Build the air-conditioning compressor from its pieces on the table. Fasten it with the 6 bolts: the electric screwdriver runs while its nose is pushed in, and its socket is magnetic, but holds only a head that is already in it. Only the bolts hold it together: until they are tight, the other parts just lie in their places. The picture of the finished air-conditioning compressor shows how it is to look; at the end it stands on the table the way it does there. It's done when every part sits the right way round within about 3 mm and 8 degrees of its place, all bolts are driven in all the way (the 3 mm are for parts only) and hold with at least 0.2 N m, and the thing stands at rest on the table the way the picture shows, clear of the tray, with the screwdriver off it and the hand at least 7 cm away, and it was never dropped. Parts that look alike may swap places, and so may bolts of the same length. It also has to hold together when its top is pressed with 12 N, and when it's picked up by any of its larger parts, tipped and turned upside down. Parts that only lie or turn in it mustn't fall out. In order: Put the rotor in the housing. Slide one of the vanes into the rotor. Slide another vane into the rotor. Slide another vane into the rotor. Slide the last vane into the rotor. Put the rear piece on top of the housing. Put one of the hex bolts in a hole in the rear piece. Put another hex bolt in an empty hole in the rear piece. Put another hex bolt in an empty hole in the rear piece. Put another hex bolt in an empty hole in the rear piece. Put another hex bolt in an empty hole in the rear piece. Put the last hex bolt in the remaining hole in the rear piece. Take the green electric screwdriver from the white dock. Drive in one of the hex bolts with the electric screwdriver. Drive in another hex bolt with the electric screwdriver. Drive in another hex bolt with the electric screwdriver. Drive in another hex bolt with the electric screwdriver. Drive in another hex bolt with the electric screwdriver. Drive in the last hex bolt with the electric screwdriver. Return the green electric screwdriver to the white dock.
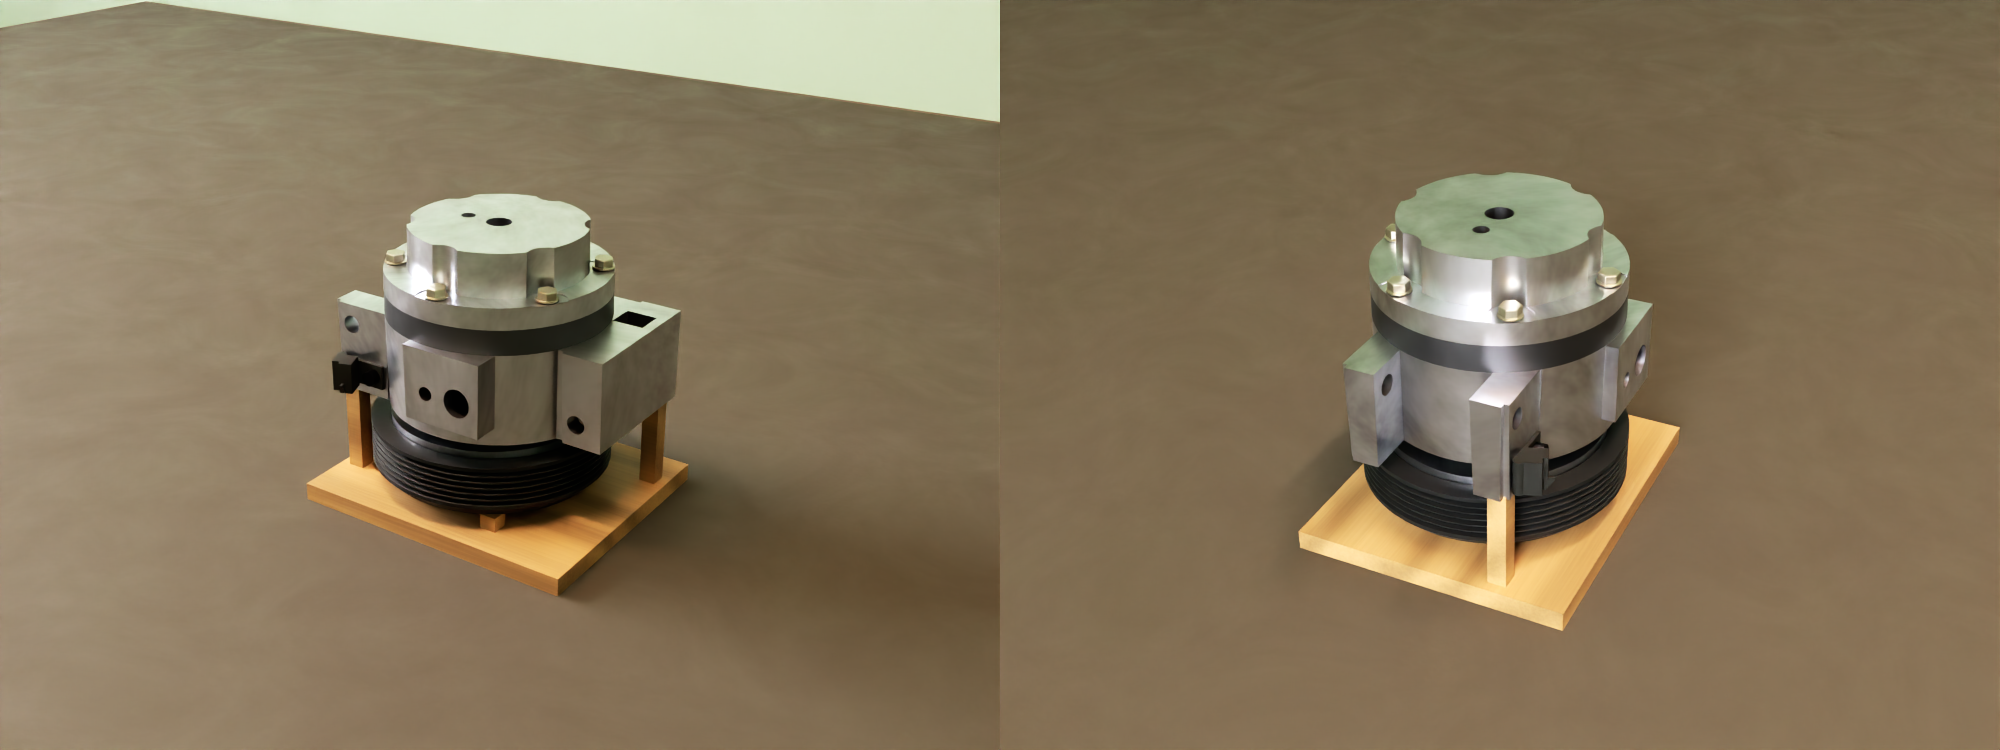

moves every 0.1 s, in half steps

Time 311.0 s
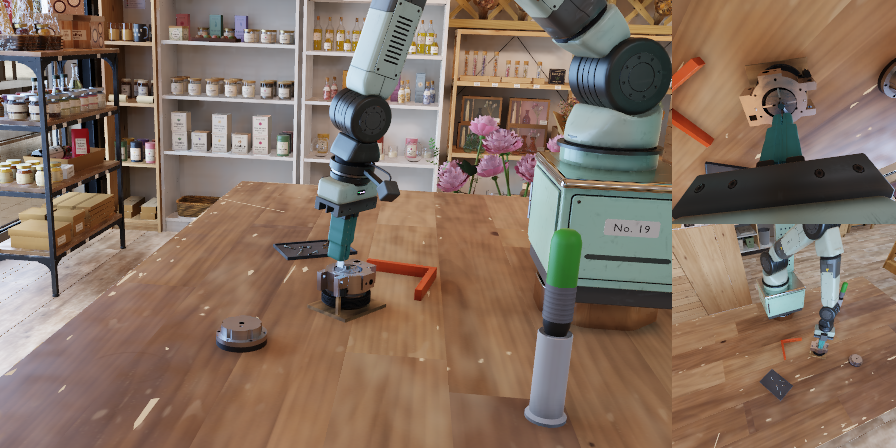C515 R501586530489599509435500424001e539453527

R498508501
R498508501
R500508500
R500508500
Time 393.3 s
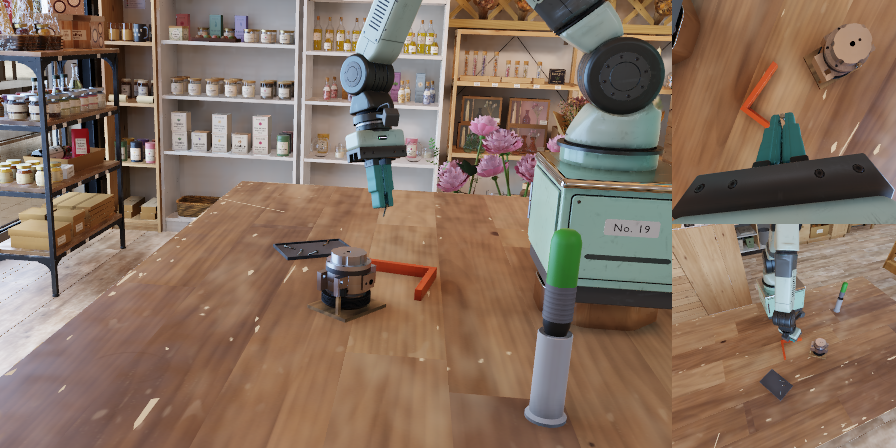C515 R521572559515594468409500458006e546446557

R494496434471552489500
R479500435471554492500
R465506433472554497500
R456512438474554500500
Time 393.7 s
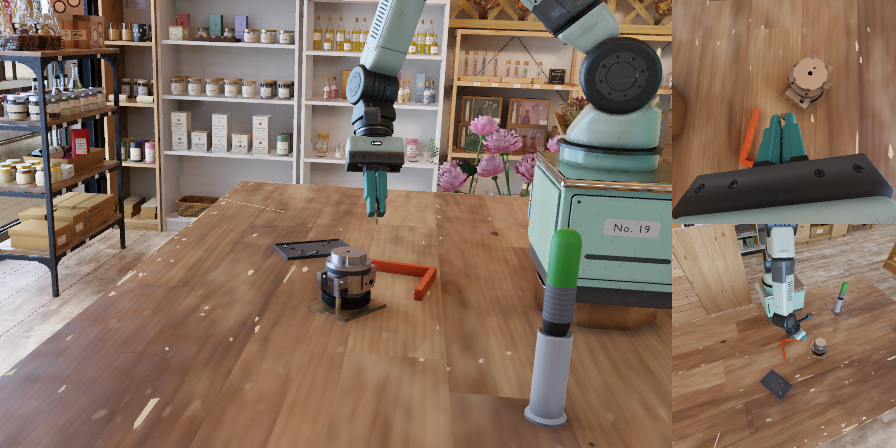C515 R515573545502584446400500496006e545448562

R453518443476550501500
R457524452480542503500
R467530465485532504500
R483534485
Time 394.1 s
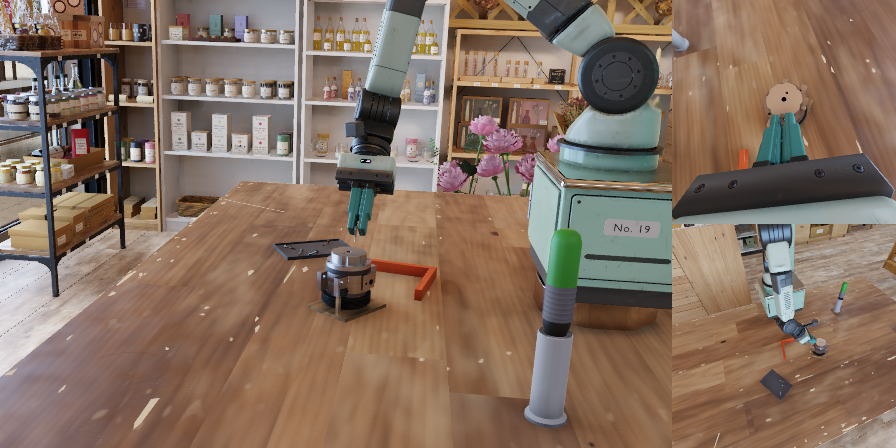C515 R507578536484576437403500524006e542454569

R496532498
hold
R500504500
hold
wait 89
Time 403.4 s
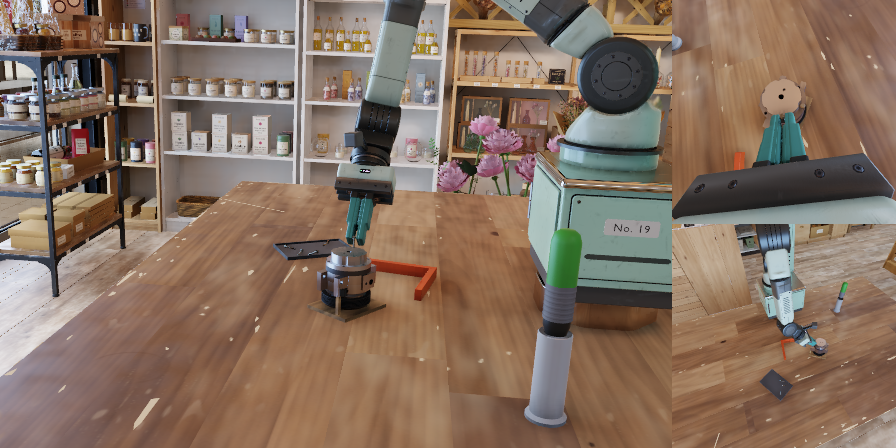C515 R507581536484576438403499524006e540458571

R498504501
R498506501
R498506501e495504497
R498506501
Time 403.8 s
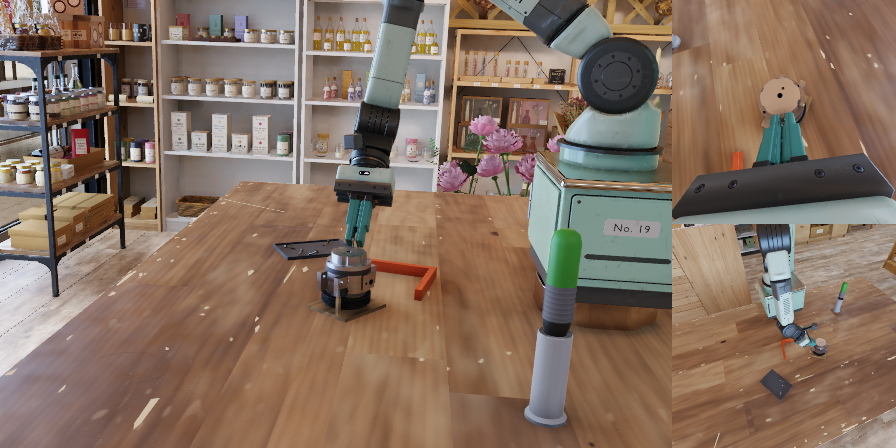C515 R507582536484576438403499524006e539459571

hold
R500504500
hold
R500504500
R500506500
R500508500
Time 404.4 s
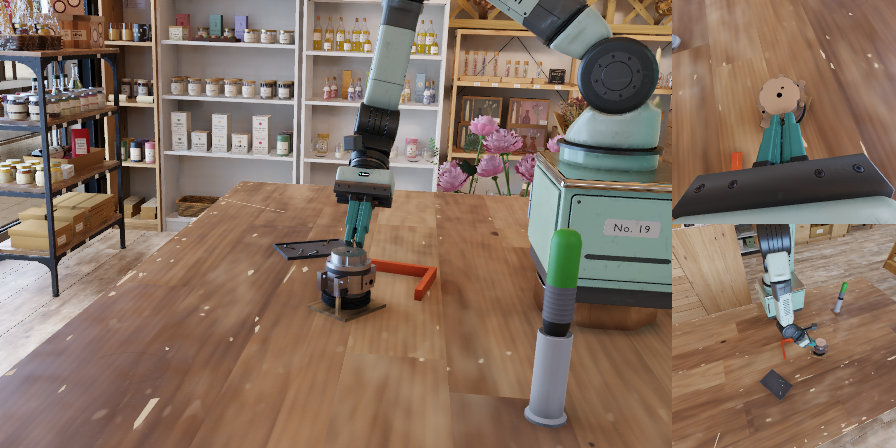C515 R507583536484576437403499524006e539459571

R500500500
hold
hold
hold
hold
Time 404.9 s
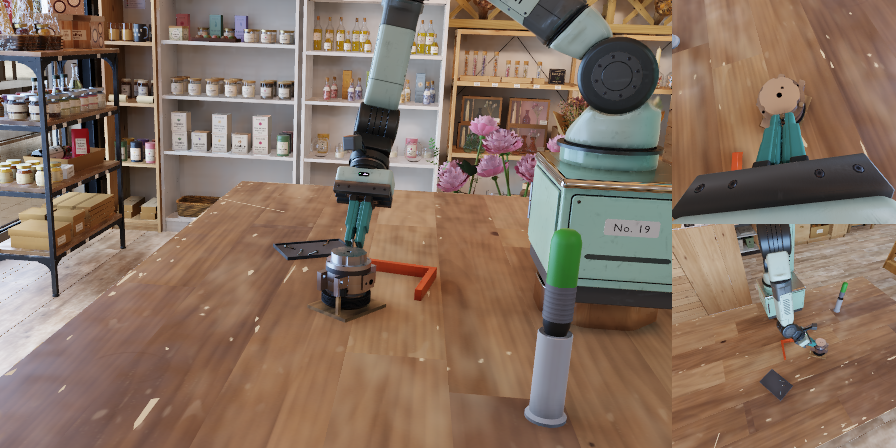C515 R507583536484576438403499524006e539459571

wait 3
R502500499
R502498499
R502498499
R502500499
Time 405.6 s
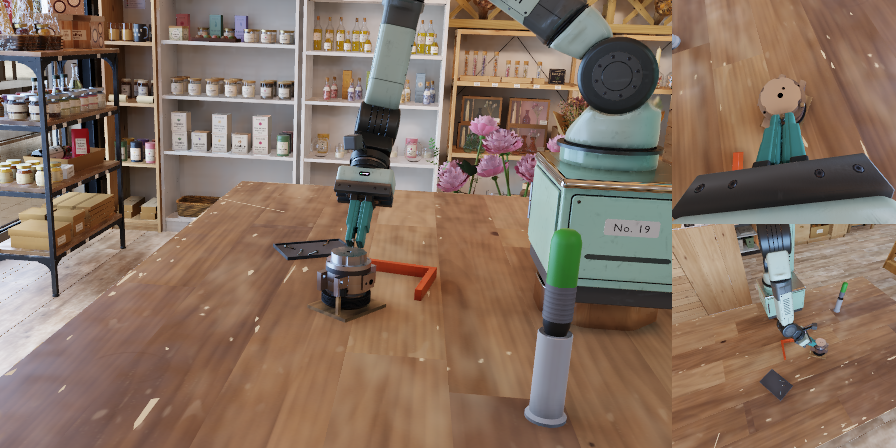C515 R507582536484576438403499524006e539459571

hold
R500502500
R499502498
R500502500
R500504500
R501506502
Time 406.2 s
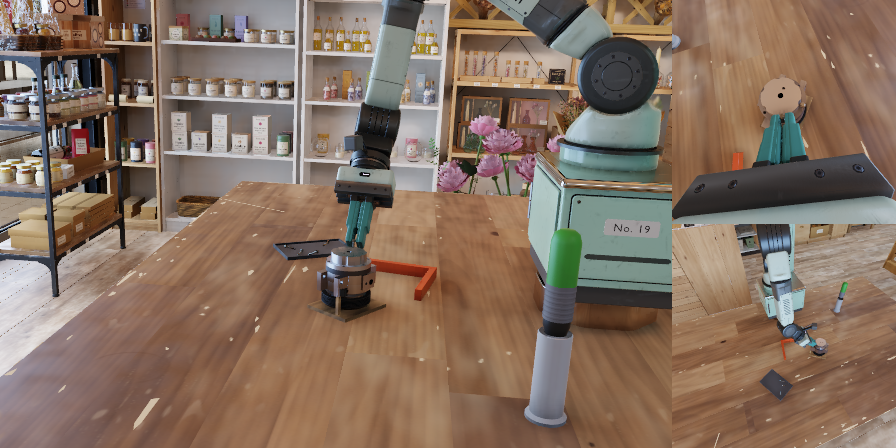C515 R507583536484576437403499524006e539459571

R501508502
R500500500500500500500
hold
R500500500
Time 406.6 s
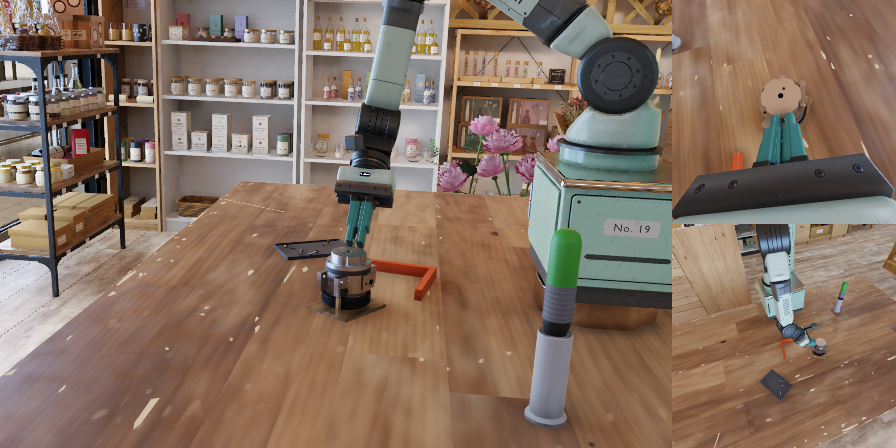C515 R507582536484576437403499524006e539459572

hold
hold
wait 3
R500500500503502500500
R498498501
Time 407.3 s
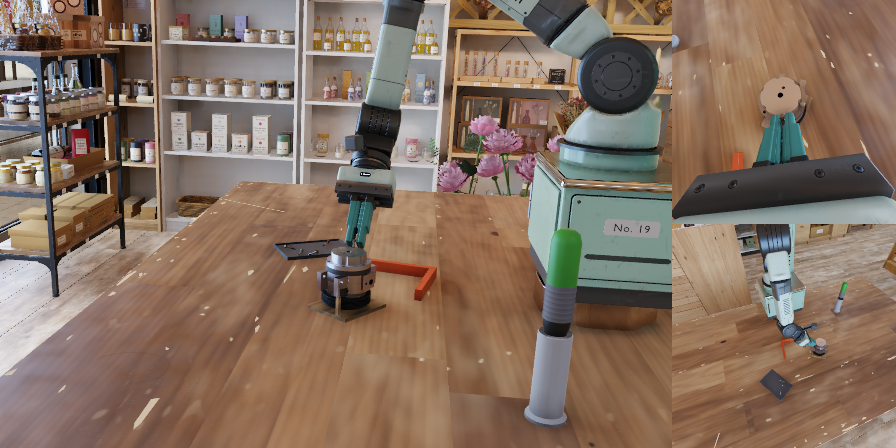C515 R507583536483577438403499525006e539459571

R498496501500500500500
R500500503
hold
R500504500
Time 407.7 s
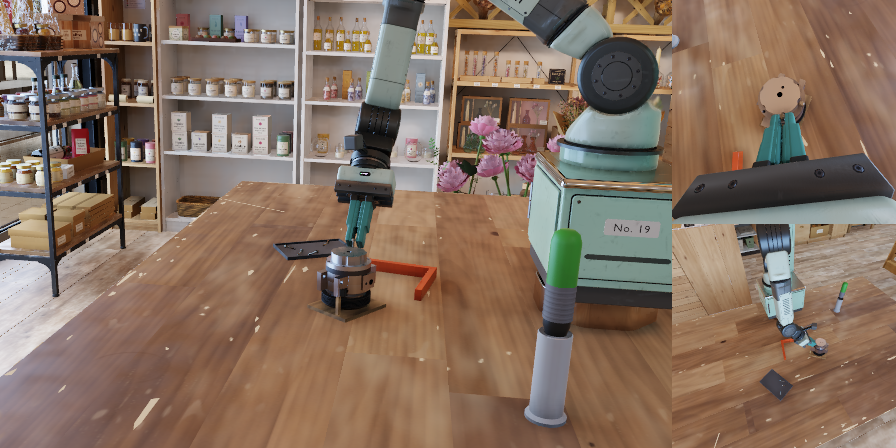C515 R507582536483577438403499524006e539459571

R499504498
R500504500
R500504500
R500504500
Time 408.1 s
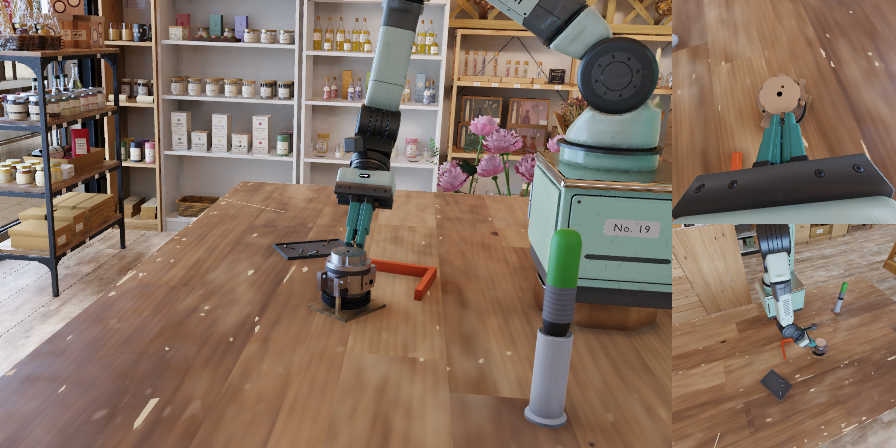C515 R507583536484576438403499524006e539460572

R500504500
R501504502
R501506502
R501510502
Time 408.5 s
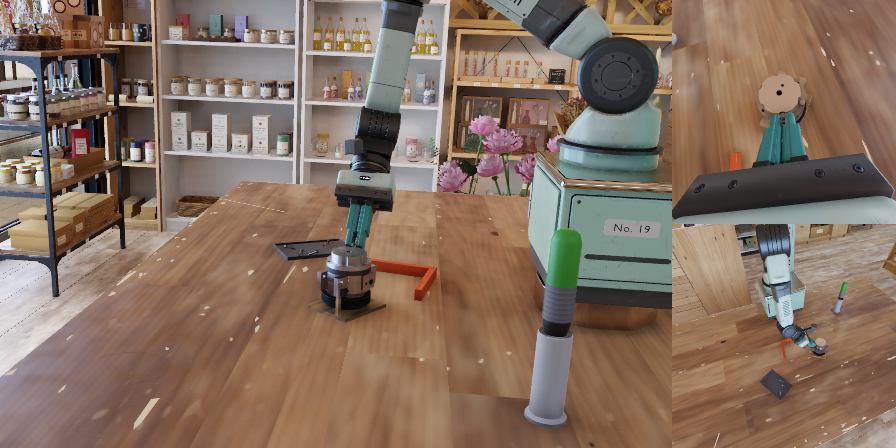C515 R507584536483576438403499524006e538460572

R500512503
R500512503
R500510503
hold
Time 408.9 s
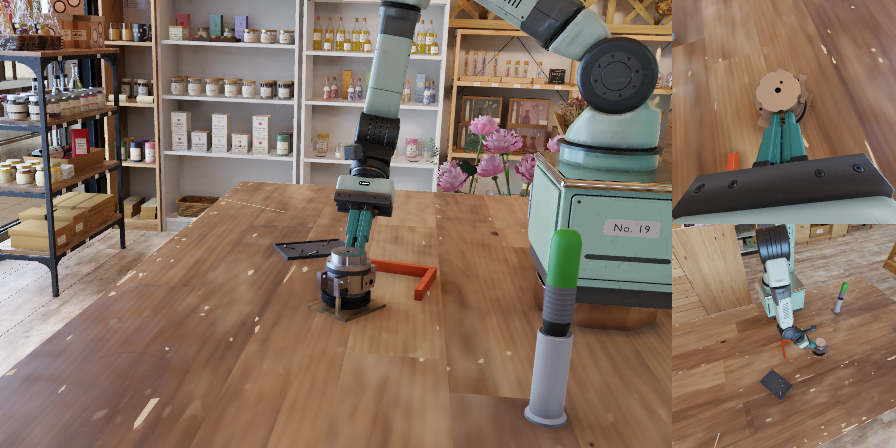C515 R507586536484576437403499524006e537463573

hold
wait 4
R500502503503500500505
hold
hold
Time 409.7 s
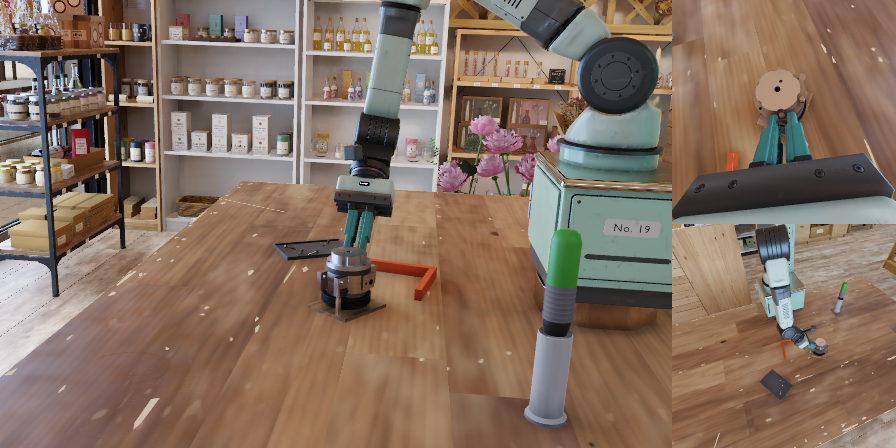C515 R507587537483576438403499524011e537463573

R502500499500500500500
hold
hold
hold
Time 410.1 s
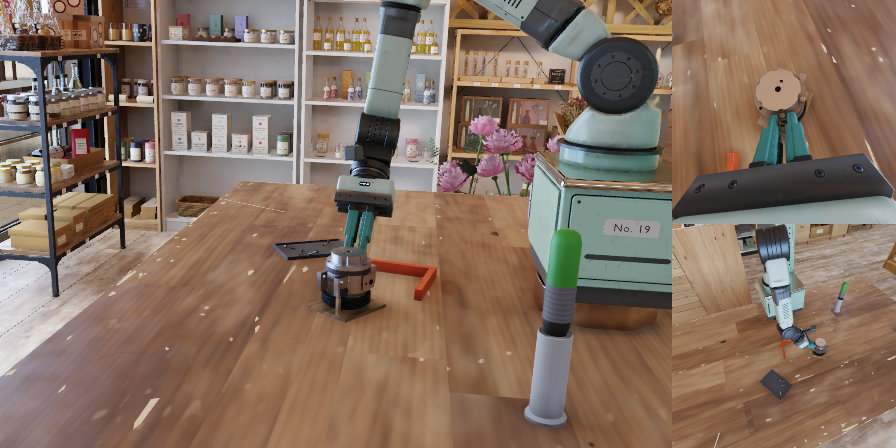C515 R507587536483576438403499524011e537463573

hold
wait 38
R500488503
R499470506500500500503
R491460515504488499500
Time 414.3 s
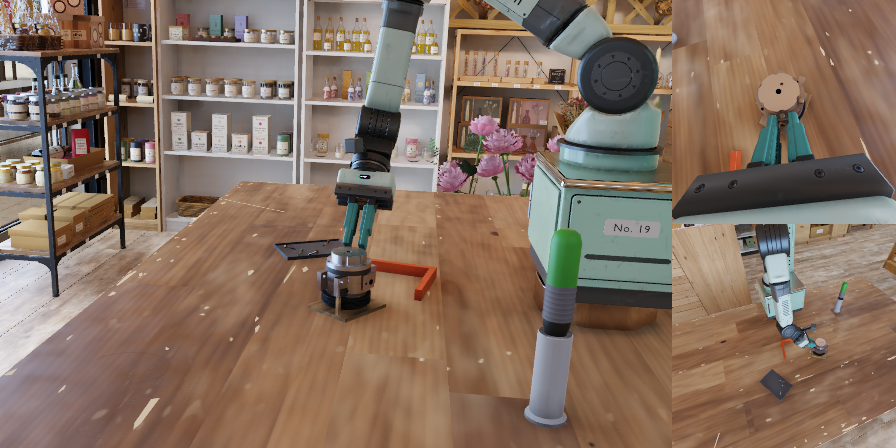C515 R507584537483576438403499524014e539460572

R477458523509472498504
R465462533513458497500
R457466539516448498503
R454470541520444500500
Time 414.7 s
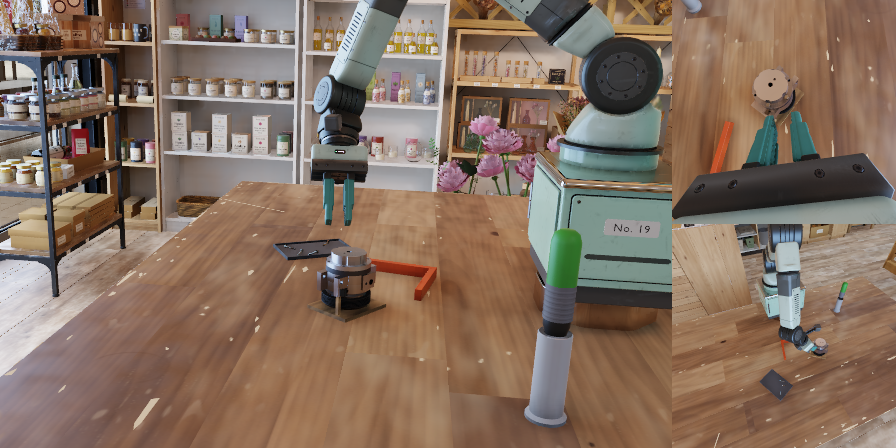C515 R499575545504583444400499491021e538457563

R454472541520442502503
R455472543519442505500
R459474545518442506500
R463478544517442509500
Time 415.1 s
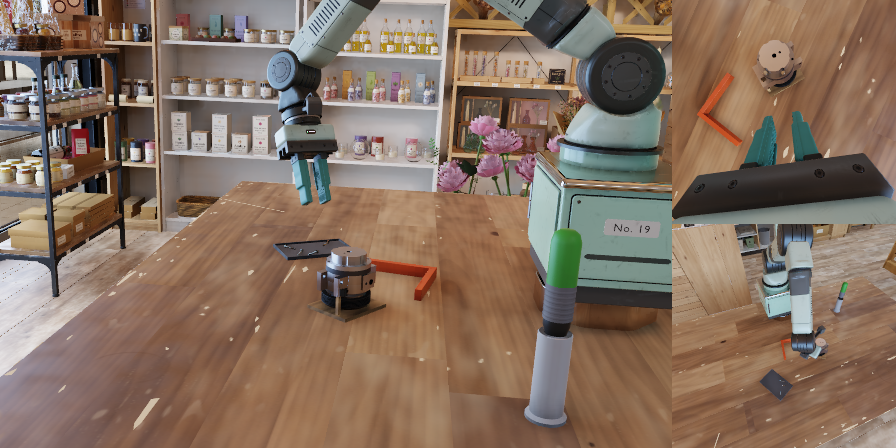C515 R490569554521590462413499450024e534460556

R465482543517442509504
R469488545516444510500
R472492545513444513500
R473496547512444516500
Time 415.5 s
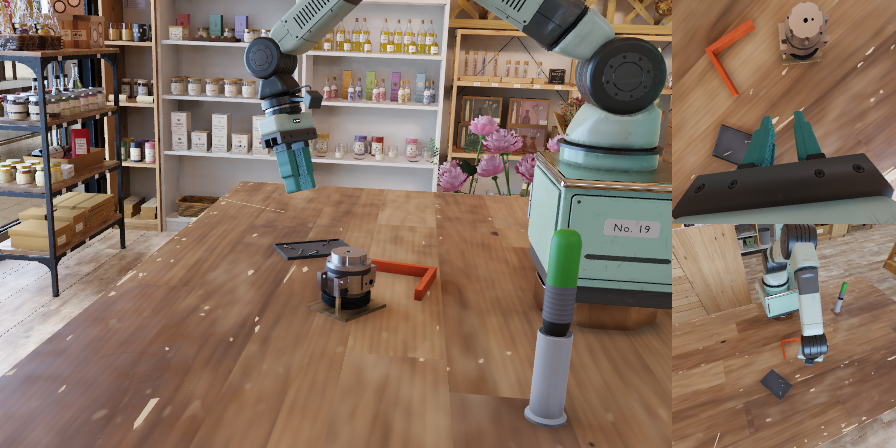C515 R484566564525595482441500419028e532462554

R473500544511442517500
R476504544509440518500
R481504543506442518500
R481504540505442519500
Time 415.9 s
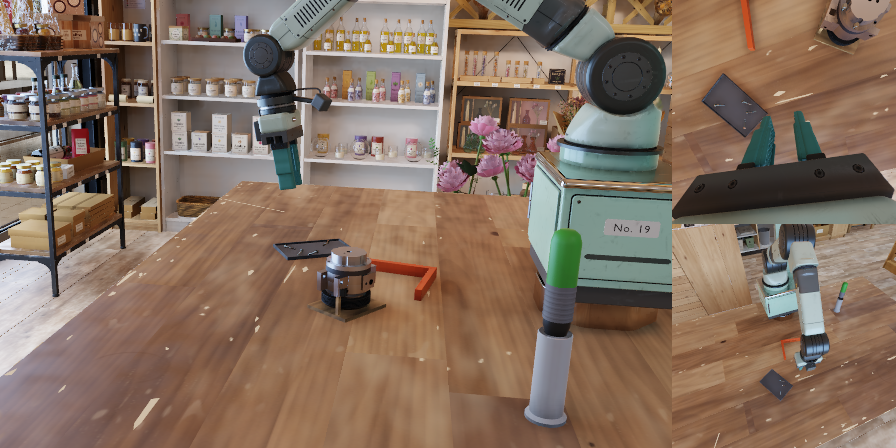C515 R479567573517599496481500402028e532462555

R480506539503442520500
R484512541500442520500
R491516540498442520500
R496522537496444518500
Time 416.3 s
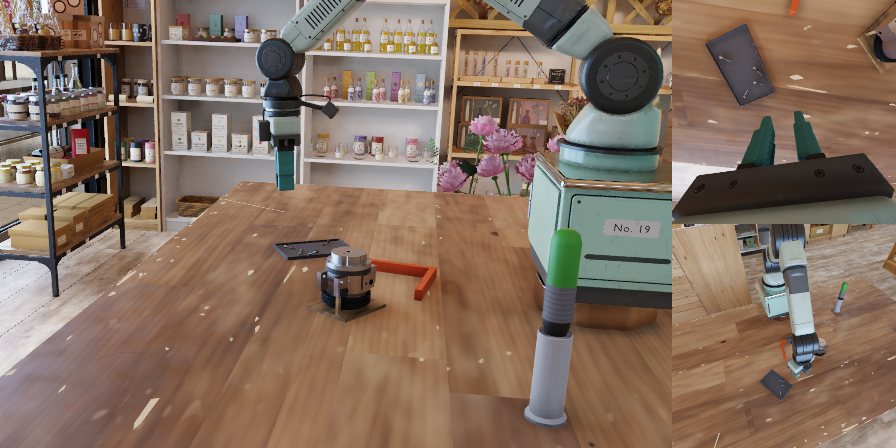C515 R476570581503600500524499403028e535460562

R499528534494444518500
R504536530494442518500
R511542530491442517500
R516550523488442517500
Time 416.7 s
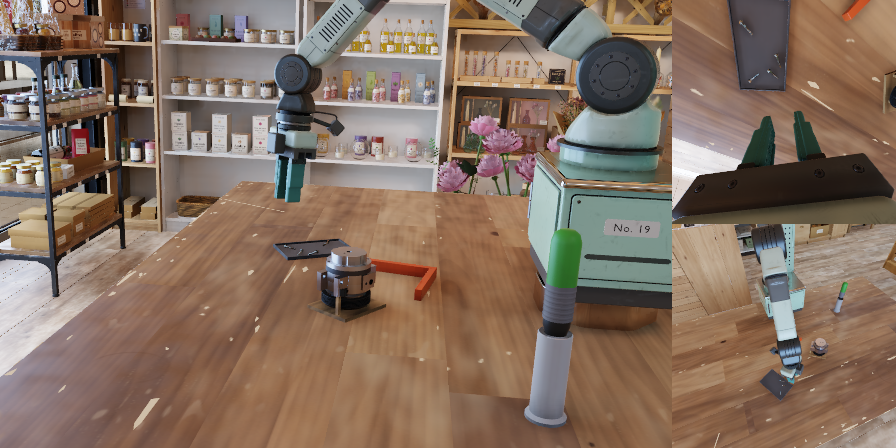C515 R477578588492599493561499421028e539462575

R521556524487442516500
R525558521486442514500
R525554521486442511500
R523550520485446510500
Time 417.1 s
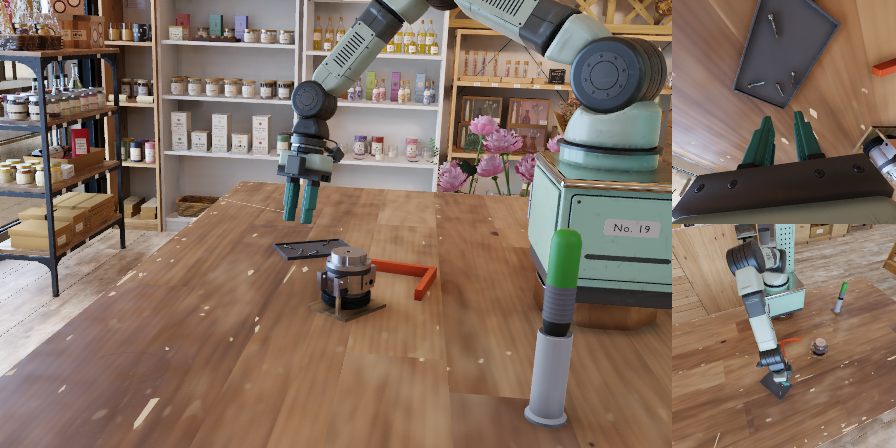C515 R482590592489597478589500454028e544472594

R518546514485456507500
R513542510490470503500
R505538503496486501500
R500526500
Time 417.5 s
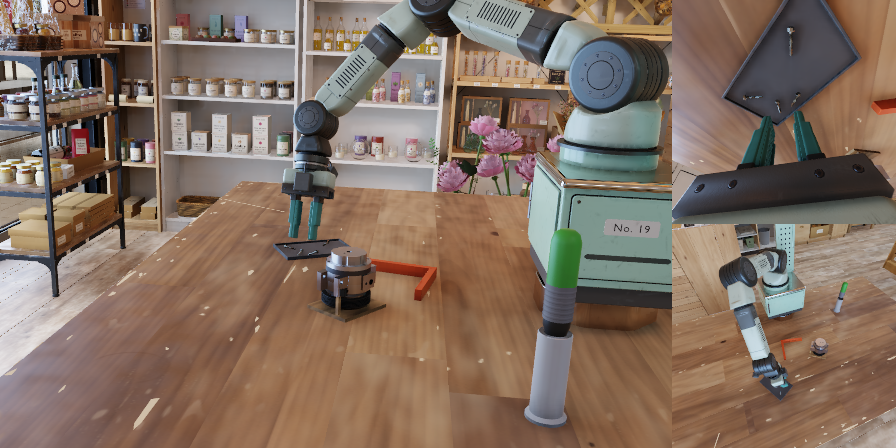C515 R484598594491595470596500471028e547484603

R500512500500500500500
hold
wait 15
R500500500500500500503
R500500500496500501500
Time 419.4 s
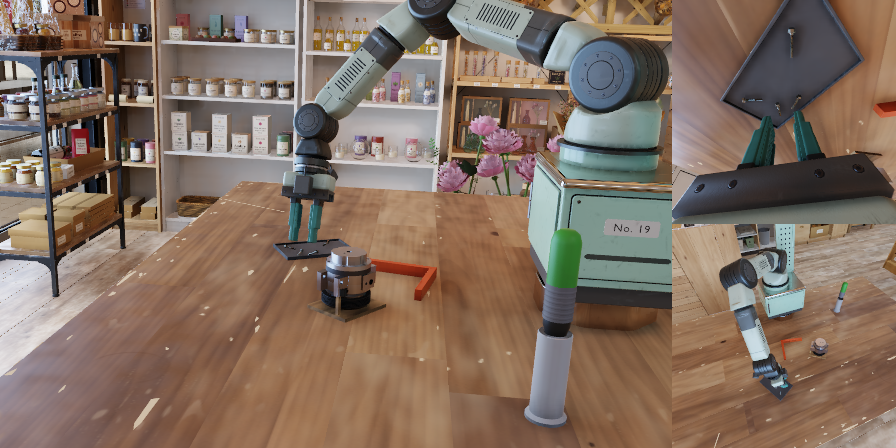C515 R484599594491595470596500471028e546485604

R500502500490500503495
R500504503484500505500
R500504500478500507500
R498502501472500509494
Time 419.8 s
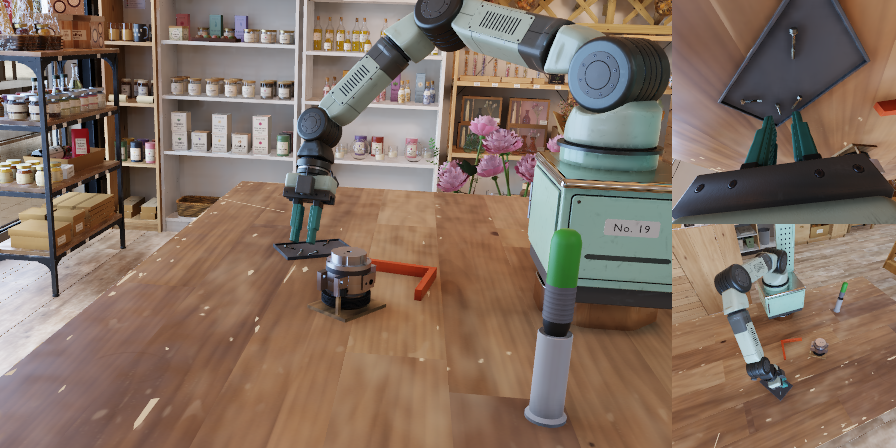C515 R484599594487590457596500471018e550490609

R497502502466500512500
R497502505466500512496
R498502507469502509494
R498506504475502507500
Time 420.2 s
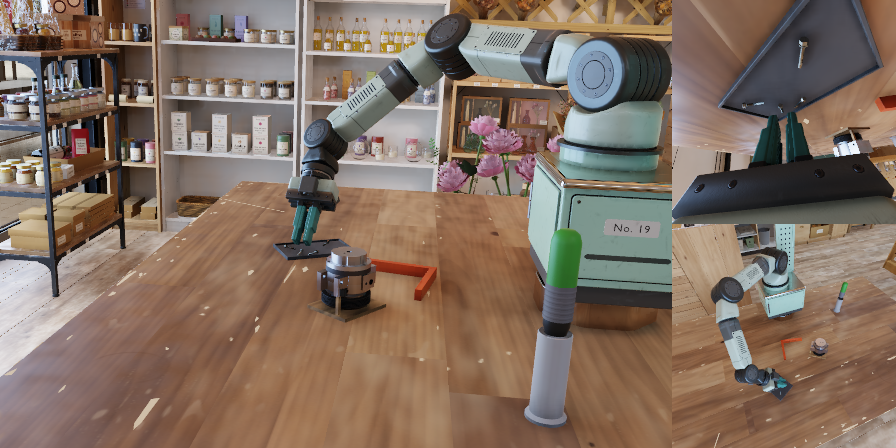C515 R484600595481576438596500471012e557504617

R498512501484500505500
R499514498491500505500
R499512498496500501500
R498510501
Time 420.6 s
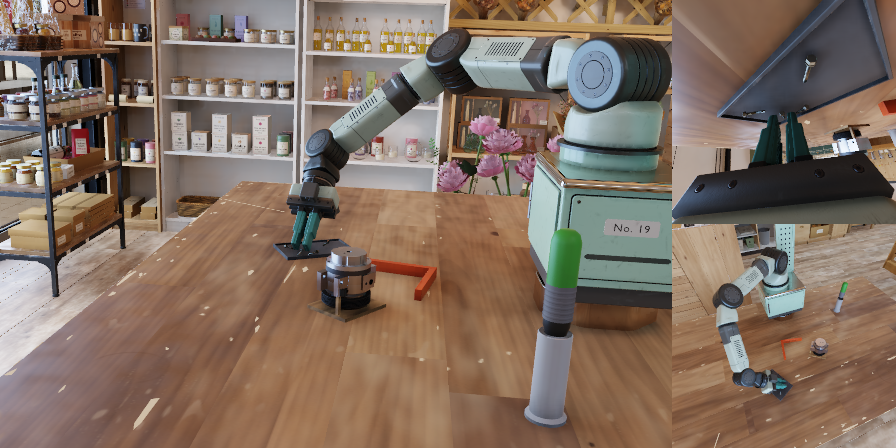C515 R483602595480572433596500471012e558511619

R500508500
hold
hold
R500502500500500500496
hold
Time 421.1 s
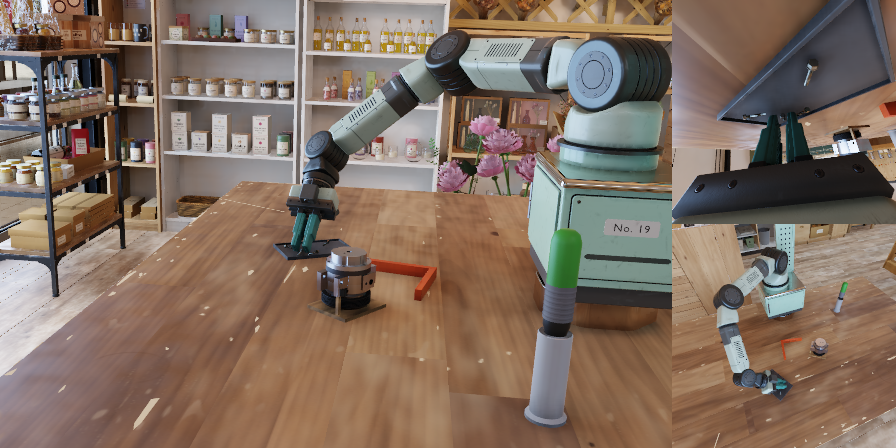C515 R483603595480572433596500471009e558512618

R500502500500500500497
hold
R500502500502500499497
hold
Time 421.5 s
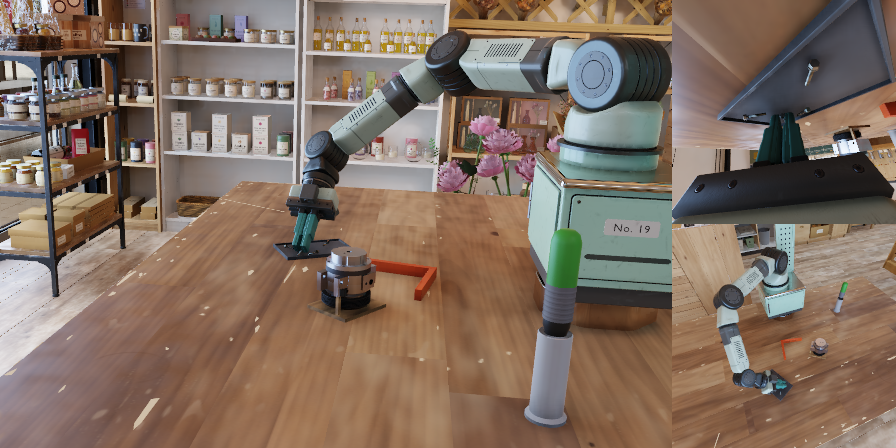C515 R483603595480572433596500471006e558512618

hold
R500502500500500500504
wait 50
R502494499
R500478497
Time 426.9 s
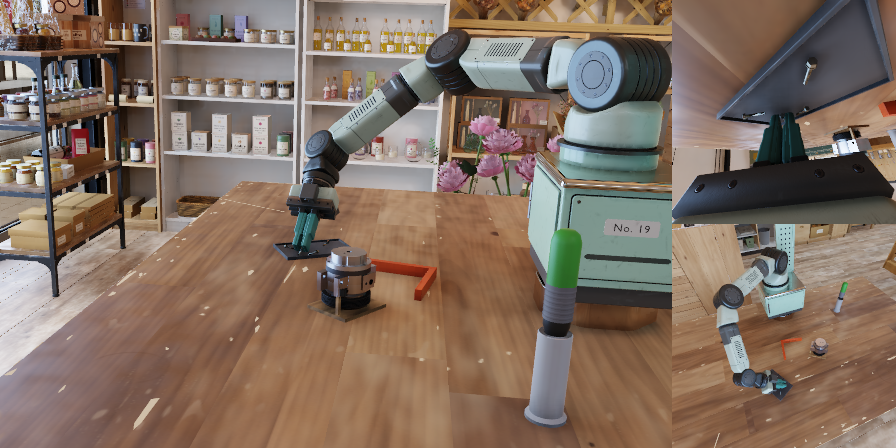C515 R484602595480572433596500471006e558511618

R499458493506502498500
R500442487516502495500
R499434476528504491500
R500426462542506485500
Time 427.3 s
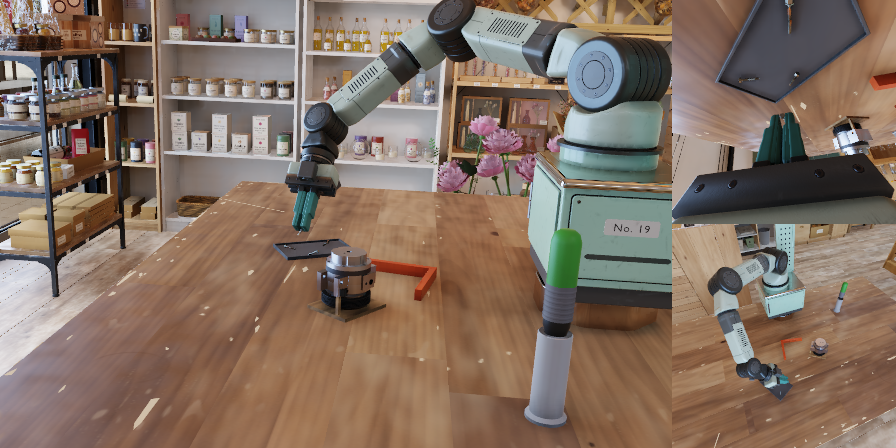C515 R483590591482582445595500468006e558495616

R502426450552508482500
R504428451554508481500
R505430448552510479500
R508434445551514478500
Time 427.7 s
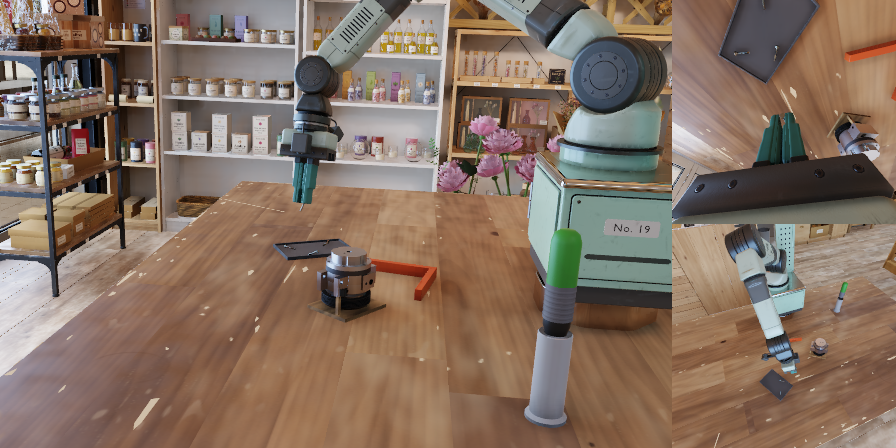C515 R484575580492598481592500461006e548463591

R508438435550518476500
R509444427547524476500
R511458420543528474500
R511472410540534473500
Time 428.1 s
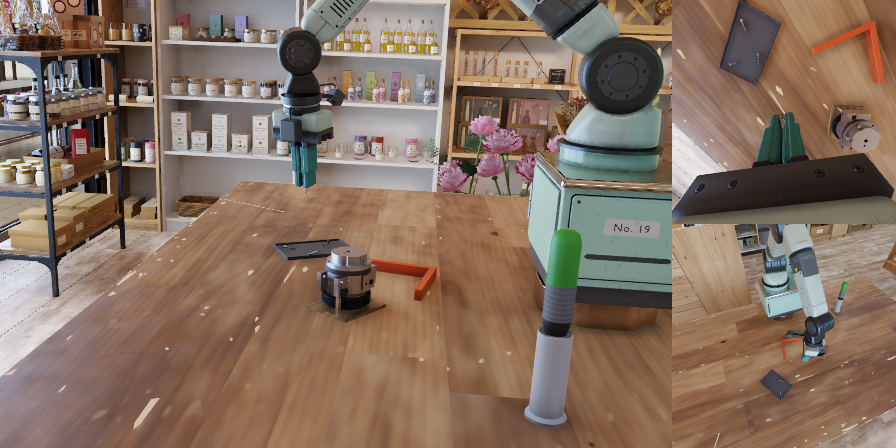C515 R486565567507599511585500448006e542451558

R512488409535538473500
R517498408532540472500
R521510410527542473500
R521524407525546473500
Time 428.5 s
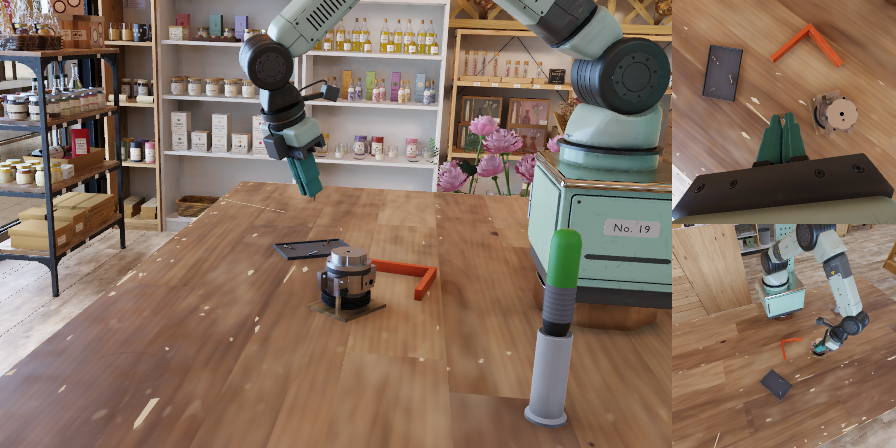C515 R490563547531591528566500425006e534458537

R522536414519548475500
R524548410516548475500
R521550423511544479500
R516548439508534484500
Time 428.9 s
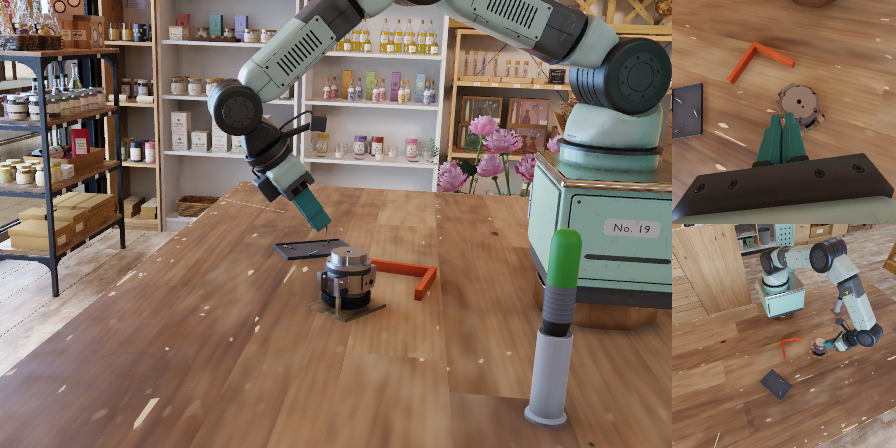C515 R494572529556579524537502407006e525476526

R510542461504522489500
R505540481502512493500
R502526496
R500512500
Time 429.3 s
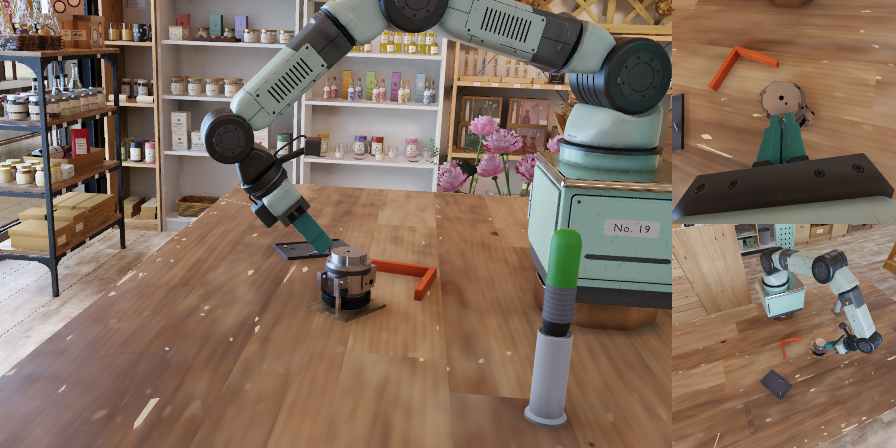C515 R496580524562576520527503404006e522486525

hold
hold
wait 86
R500502500
R501506502
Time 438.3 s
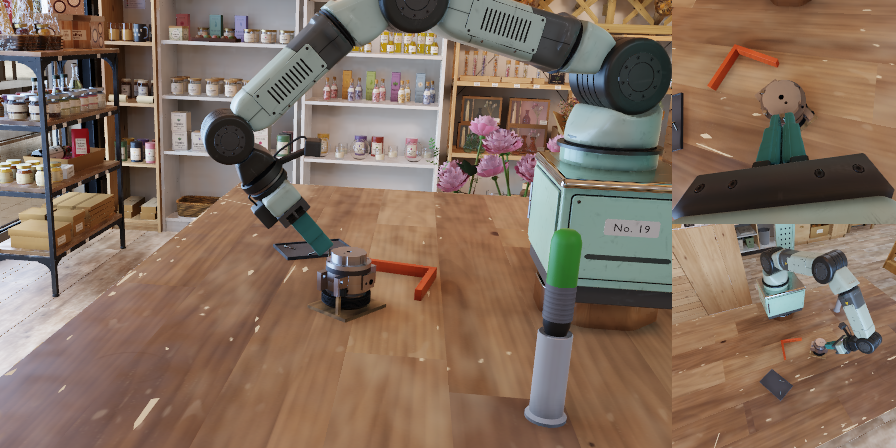C515 R496581524562576520527502404006e522486525

R501508502
R501508502
R500506500
R500504500
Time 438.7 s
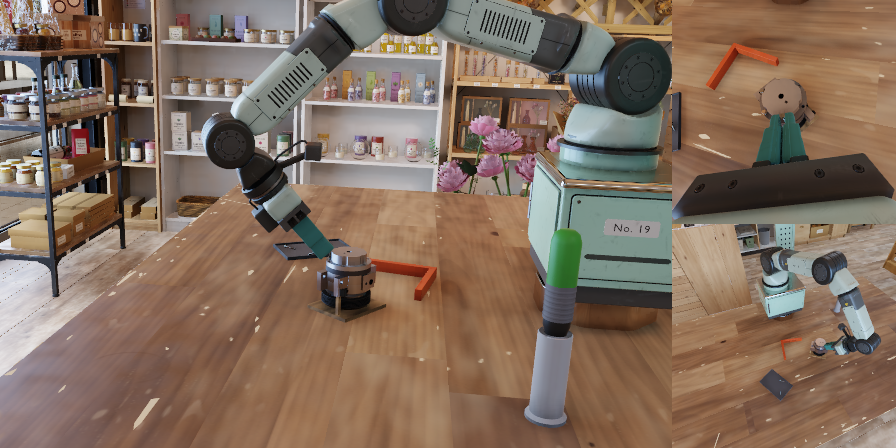C515 R496582524562576520527502404006e522487525

R499504498
R499506498
hold
R500506500
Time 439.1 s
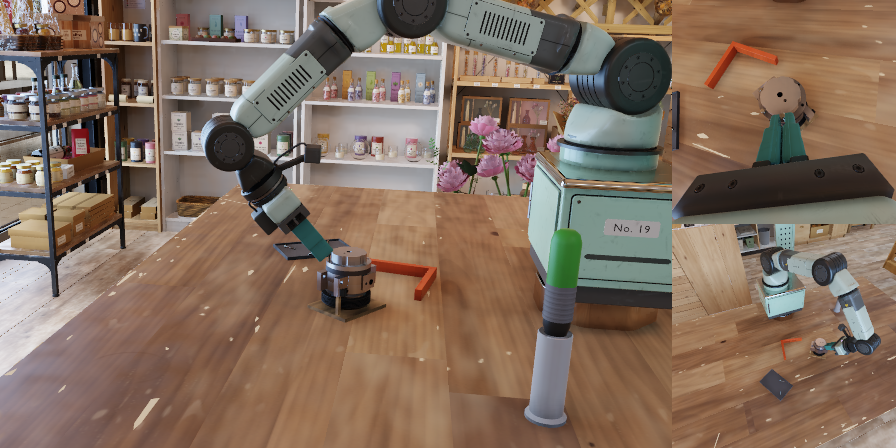C515 R496583524562576520527502404006e522488525

R500506500
R500506500
R500506500
R500508500
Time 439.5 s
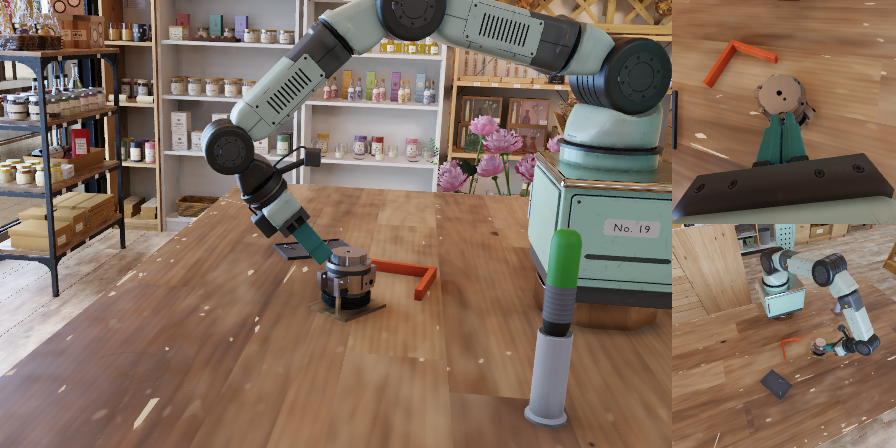C515 R496584524562576520527502404006e521488525

R502510499
R500510500
R501508502
R501504502
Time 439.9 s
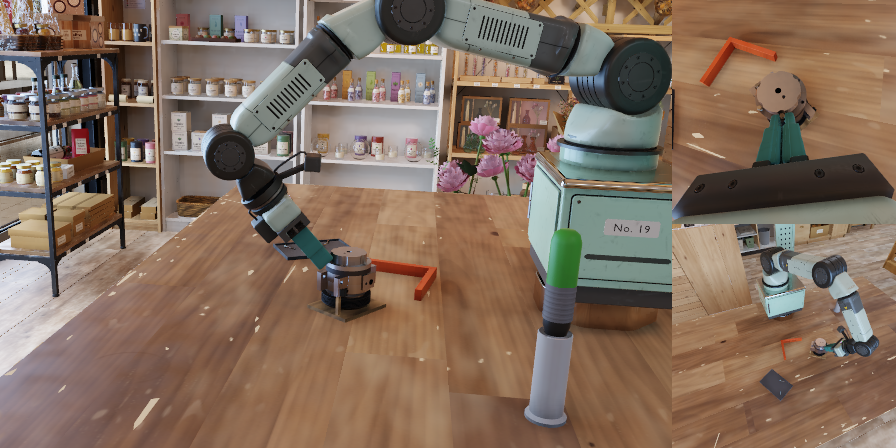C515 R496586524562576519527502404006e521490525

hold
hold
hold
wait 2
R500502500500500500515
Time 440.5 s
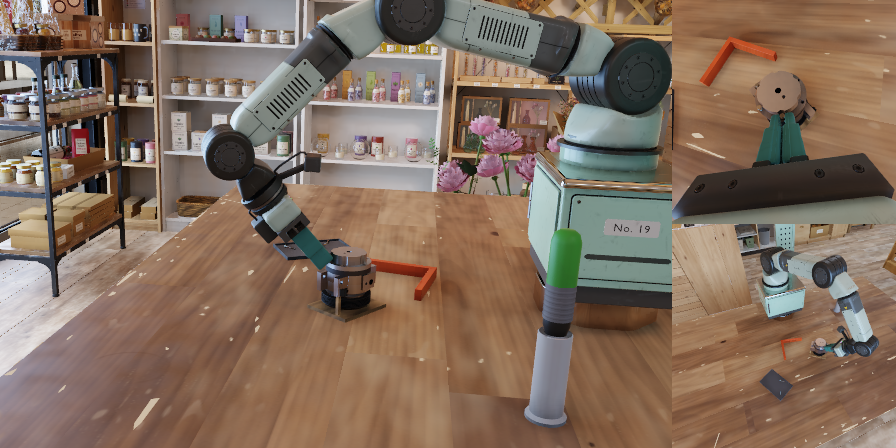C515 R496586524562576519527502404006e521490525

R500502500500500500505
hold
hold
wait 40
R498488501
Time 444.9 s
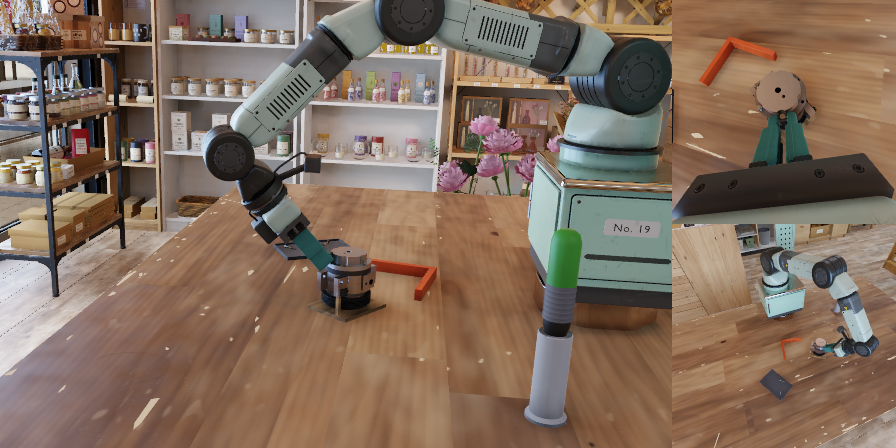C515 R496587524562576519527502404011e521490525

R496470501500498500506
R492468519498492504500
R488478550496482508510
R487492581493474511500
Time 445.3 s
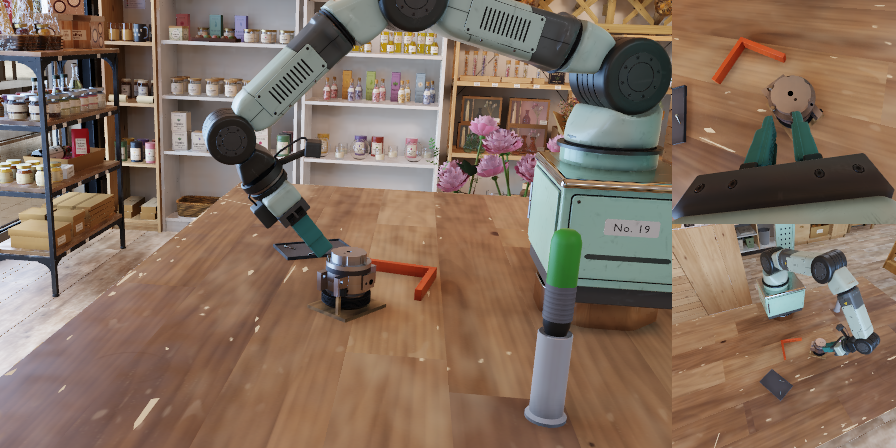C515 R494582527560577521531502405024e522484526

R488502601490470516503
R489508613487470523500
R490512610484474528500
R490512607479478532500
